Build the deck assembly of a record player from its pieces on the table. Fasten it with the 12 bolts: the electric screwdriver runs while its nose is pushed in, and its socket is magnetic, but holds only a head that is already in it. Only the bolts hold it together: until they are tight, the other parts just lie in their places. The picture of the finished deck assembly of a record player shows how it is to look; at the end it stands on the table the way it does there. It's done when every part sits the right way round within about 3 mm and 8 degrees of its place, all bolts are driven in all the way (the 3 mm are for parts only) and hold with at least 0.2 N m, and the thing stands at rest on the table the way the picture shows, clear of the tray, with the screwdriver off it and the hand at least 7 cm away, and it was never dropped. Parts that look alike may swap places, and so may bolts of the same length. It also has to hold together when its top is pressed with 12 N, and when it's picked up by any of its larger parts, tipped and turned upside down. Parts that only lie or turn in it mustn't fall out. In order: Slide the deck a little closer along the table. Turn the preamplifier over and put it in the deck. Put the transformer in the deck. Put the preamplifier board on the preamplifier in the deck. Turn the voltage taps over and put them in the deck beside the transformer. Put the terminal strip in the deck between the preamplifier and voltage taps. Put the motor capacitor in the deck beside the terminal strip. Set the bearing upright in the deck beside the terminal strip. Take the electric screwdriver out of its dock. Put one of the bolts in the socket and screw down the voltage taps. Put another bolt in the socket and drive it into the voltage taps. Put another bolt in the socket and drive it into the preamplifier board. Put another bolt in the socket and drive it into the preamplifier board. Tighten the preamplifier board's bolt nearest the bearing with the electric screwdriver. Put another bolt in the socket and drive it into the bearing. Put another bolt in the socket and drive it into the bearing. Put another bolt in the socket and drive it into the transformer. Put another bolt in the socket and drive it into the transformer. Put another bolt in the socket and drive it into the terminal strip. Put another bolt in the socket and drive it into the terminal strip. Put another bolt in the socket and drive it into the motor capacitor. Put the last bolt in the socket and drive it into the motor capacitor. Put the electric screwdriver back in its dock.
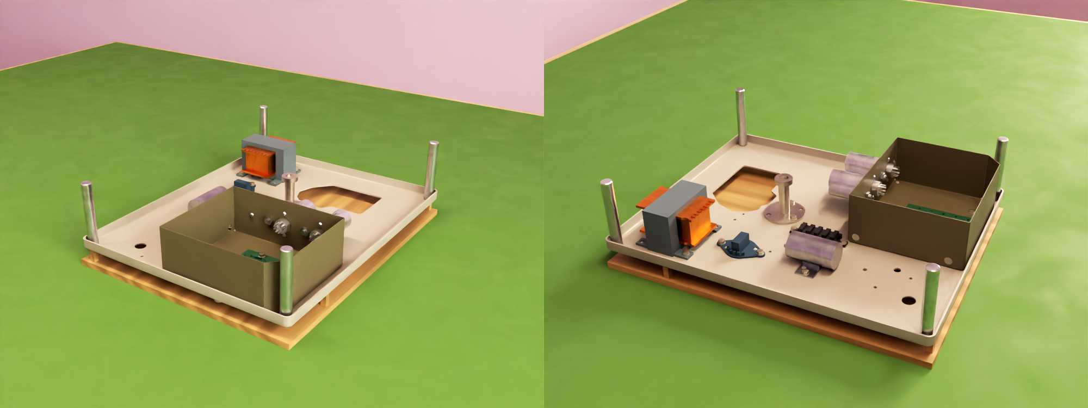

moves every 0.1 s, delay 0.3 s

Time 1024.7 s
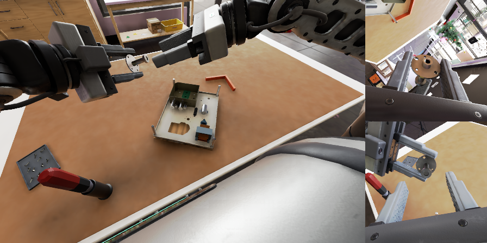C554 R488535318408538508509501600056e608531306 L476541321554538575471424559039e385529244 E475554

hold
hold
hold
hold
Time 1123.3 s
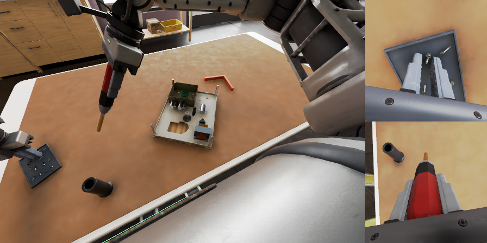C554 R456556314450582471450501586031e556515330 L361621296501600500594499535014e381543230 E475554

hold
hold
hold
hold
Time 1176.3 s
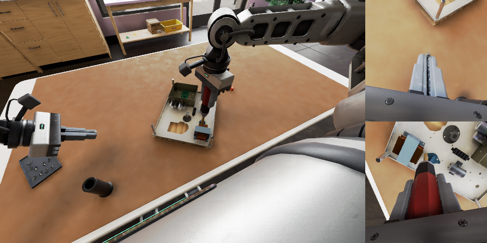C554 R525580328500600499450501587031e596519317 L434588301564568536549500413002e378543213 E475554

R497463499499500501500
R489461498499500502500
R477464497498500505500e486483506
R464466495497500508500
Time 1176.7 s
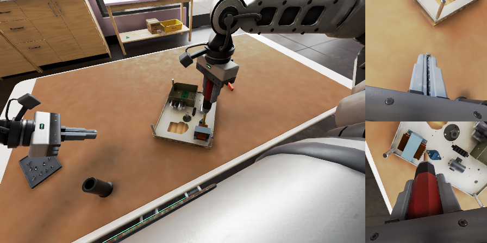C554 R526570328501600497450503587031e596515316 L434588301564568536549500413002e378543213 E475554

R455473492495500510500
R450483490494500512500
R448490489493500514500e475496511
R446494489492501515500
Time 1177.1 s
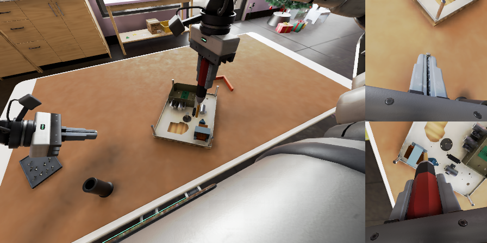C554 R512555325490599492450502587031e588510320 L434589301564568536549500413002e378543213 E475554

R445496489492501515500
R445497490492500515500
R446497490492500514500
R447497489493500513500e470506508
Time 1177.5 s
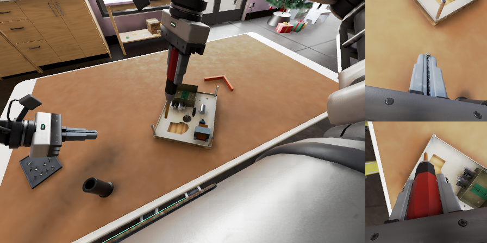C554 R492552321473595483450501587031e576509325 L434589301564568536549500413002e378543213 E475554

R452500489495501511500
R460503491497501508500
R470507493498500505500
R479512494
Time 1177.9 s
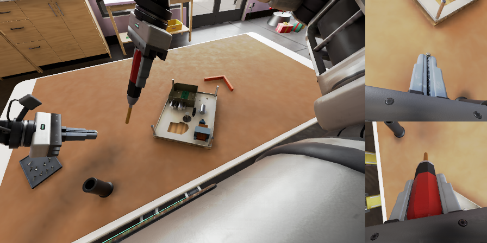C554 R469551317456586473450501586031e563512329 L434588301564568536549500413002e378543213 E475554

R488512496
hold
hold
R500499500499500501500
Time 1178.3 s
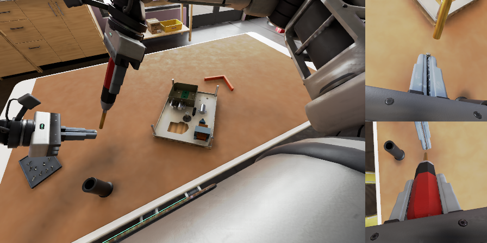C554 R457555314451582471450500587031e556514330 L434588301564568536549500413002e378543213 E475554

hold
hold
hold
hold
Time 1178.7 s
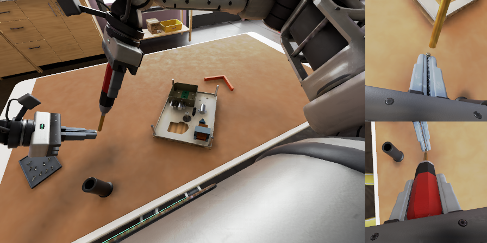C554 R456556314451582471450501587031e555515330 L434588301564568536549500413002e378543213 E475554

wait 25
L502500500
L504499501
L505500501
L504500501
L503499500
hold
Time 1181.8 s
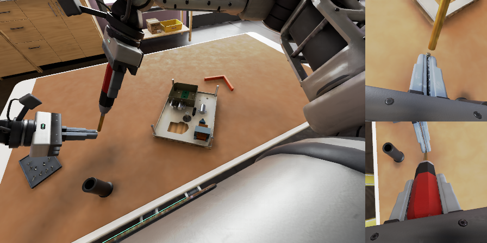C554 R456556314451582471450501587031e555515330 L435588302564568536549500413002e378543214 E475554

L501499500
L501499501
L502498501
L502496502
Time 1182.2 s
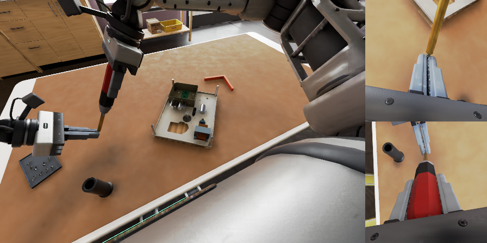C554 R456556314451582471450501587031e555515330 L436588302564568536549500413002e378543214 E475554

L503495502
R500500499 L503495502
L504494502
L504494502
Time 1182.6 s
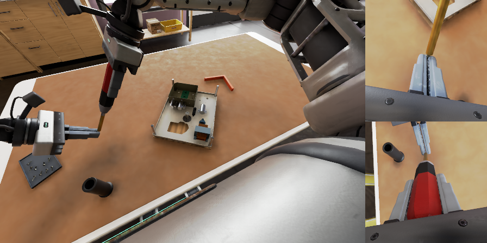C554 R457555314451582471450501587031e556515330 L436587302563569535549499413002e378543215 E475554

hold
L503495502
hold
hold
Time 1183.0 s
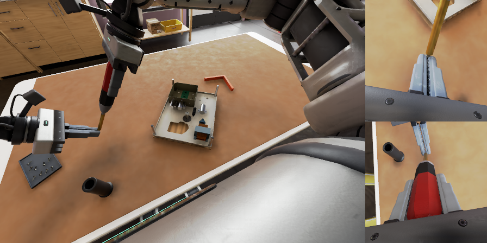C554 R457555314450582471450501587031e556515330 L437587302563569535549499413002e378543215 E475554

R499503498500500500500
hold
hold
hold
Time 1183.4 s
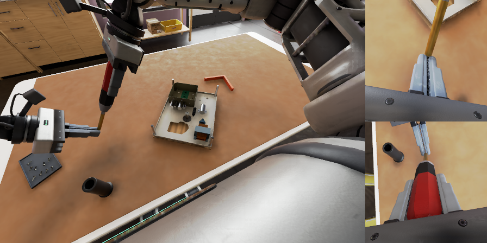C554 R457555314450582471450500587031e556514330 L437586302563569535549499413002e378542215 E475554

hold
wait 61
L502498501501500499514
L502498501501500499509
hold
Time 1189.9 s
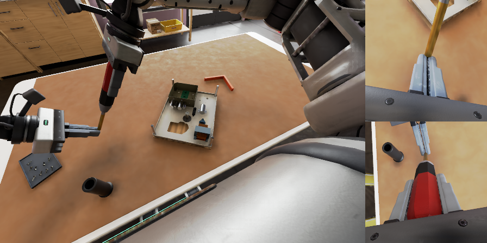C554 R457555314450582471450500587031e556514330 L437586302563569535549499413002e378542215 E475554

hold
R501498500 L499499500500500500503
R506494503 L492495496500502501500
R512489506500500499500 L482492492501505503500
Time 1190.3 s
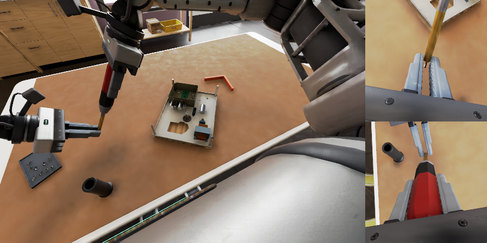C554 R456556314450582471450500587031e556515330 L437586303564568536549500413011e378543215 E475554

R525491510502500497500 L470499487503515508500
R539496513504500494500e528492495 L462510483505526514500
R549500517505500491500 L457518482506534518500
R552500518506500489500 L455521482507538520504e500496510
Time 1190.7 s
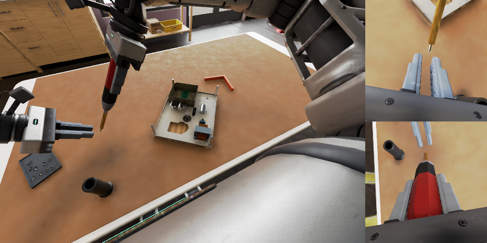C554 R462553316452583472450500587031e560514330 L430584300563571531540504408014e378541213 E475554

R553500518507500487500 L452523482507539521500
R554501517508500486500 L450525482507539522497
R555501517508500486500 L450524483507539522500
R556500518508500486500e527495488 L451521485507539522500
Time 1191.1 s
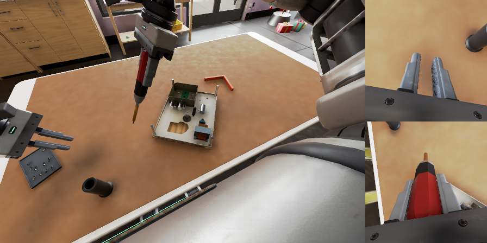C554 R483553323466592480450500587031e573511326 L411593292551585508486518403018e378540216 E475554

R557504519508500486500 L450520486507539522508
R556510518507500487500 L449521486507538521500
R551518517506500489500 L455523487506533519500
R544523516505500491500 L463524490505527515500
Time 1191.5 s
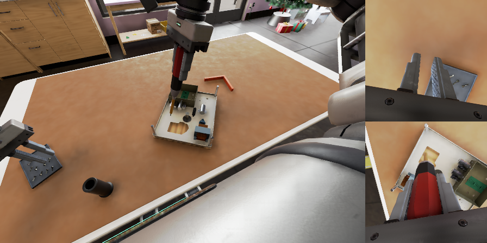C554 R507555330485598491450500587031e585510321 L390602286523597497431514429018e378540216 E475554

R531527511503500493500 L478525494503517510500
R517528506502500496500e509508495 L489523498502508505500
R508527502 L497515500
R503523501 L499506500
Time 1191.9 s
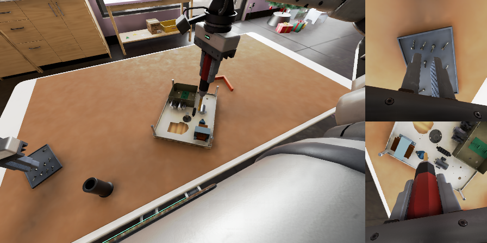C554 R525564337498600498451500587031e595515317 L374612282501600499407501462016e378541212 E475554

R501514500
R500505500
hold
hold
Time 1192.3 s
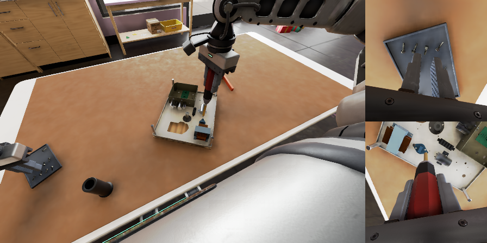C554 R527573337500600499451500587031e596517316 L373615282500600500407500464016e378542212 E475554

R500498500500500499500
hold
R500499500
hold
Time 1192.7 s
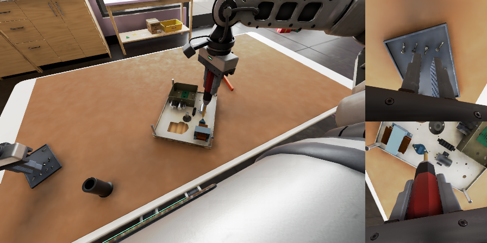C554 R527574337500600499451501587031e596517316 L374615282500600500407500464016e378542212 E475554

hold
hold
hold
hold
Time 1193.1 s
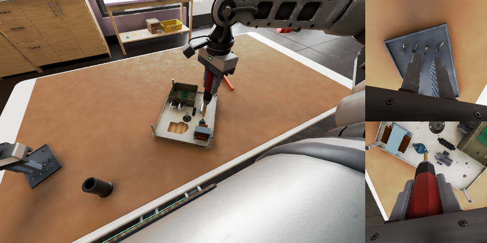C554 R527574337500600499451501587031e596517316 L374615282500600500407500464016e378542212 E475554

hold
hold
hold
hold
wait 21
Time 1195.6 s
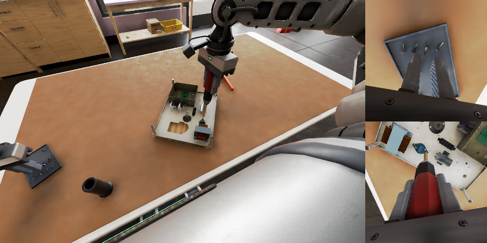C554 R527574337500600499451501587031e596517316 L374615282500600500407500464016e378542212 E475554

hold
hold
hold
hold
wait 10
